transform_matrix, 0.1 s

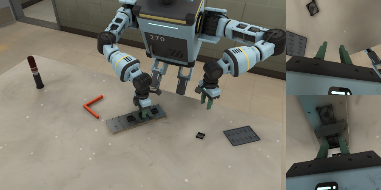R 527 36 32, 1 0 -100, 67 75 0, 31. L 406 334 106, 0 1 -100, -65 -76 0, 38. Base. Camera 1364 418 921, -70 -32 -64, -41 91 0
right matrix: -0.746 0.665 0.006 0.527 0.665 0.746 0.000 0.036 -0.005 0.004 -1.000 0.032; gripper: 0.031
left matrix: 0.757 -0.654 -0.003 0.406 -0.654 -0.757 0.007 0.334 -0.006 -0.003 -1.000 0.106; gripper: 0.038
base: 0.000 0.000 0.000

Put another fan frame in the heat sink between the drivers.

right matrix: -0.746 0.666 0.007 0.527 0.666 0.746 -0.002 0.036 -0.006 0.003 -1.000 0.030; gripper: 0.000
left matrix: 0.757 -0.654 -0.003 0.406 -0.654 -0.757 0.006 0.334 -0.006 -0.003 -1.000 0.106
